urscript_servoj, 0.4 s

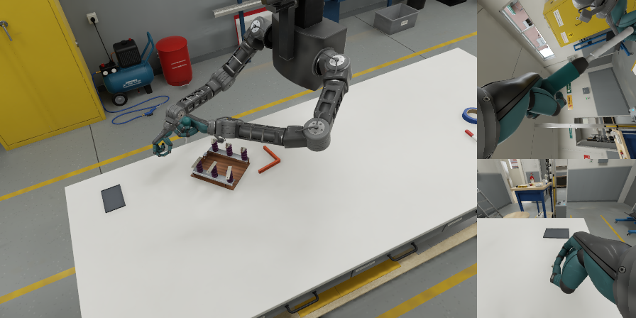R joints 36 18 -27 69 27 -48 53, 728 -173 120, 20 53 -82, 92 -39 -2, 0, tips 18 39 106, 20 51 108, 7 44 67, -10 41 59. L joints 71 35 -84 93 -48 -26 53, 714 20 392, 100 -3 -9, -1 91 -41, 0, tips 36 -63 103, 20 -36 69, 5 -35 68, -9 -33 62. Torso joints 387. Base. Camera 1079 1095 1340, -36 -60 -71, -81 59 -8
servoj([0.6321, 0.3191, -0.4769, 1.2071, 0.4764, -0.8454, 0.9299]) # right
rq_move(255) # right
set_thumb([0.018, 0.039, 0.106]) # right
set_index([0.020, 0.051, 0.108]) # right
set_middle([0.007, 0.044, 0.067]) # right
set_ring([-0.010, 0.041, 0.059]) # right
servoj([1.2408, 0.6079, -1.4583, 1.6249, -0.8294, -0.4546, 0.9326]) # left
rq_move(255) # left
set_thumb([0.036, -0.063, 0.103]) # left
set_index([0.020, -0.036, 0.069]) # left
set_middle([0.005, -0.035, 0.068]) # left
set_ring([-0.009, -0.033, 0.062]) # left
set_torso([0.387])
set_base([0.000, 0.000, 0.0000])

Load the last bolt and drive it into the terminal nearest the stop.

servoj([0.6006, 0.3556, -0.4379, 1.1839, 0.7789, -0.7497, 0.7193]) # right
set_thumb([0.018, 0.042, 0.104]) # right
set_index([0.020, 0.048, 0.106]) # right
set_ring([-0.010, 0.041, 0.060]) # right
servoj([1.1874, 0.4687, -1.4570, 1.4711, -0.6308, -0.6391, 0.9085]) # left
set_thumb([0.035, -0.065, 0.102]) # left
set_index([0.021, -0.044, 0.057]) # left
set_middle([0.005, -0.046, 0.059]) # left
set_ring([-0.009, -0.041, 0.054]) # left
set_base([0.000, 0.000, -0.0004])
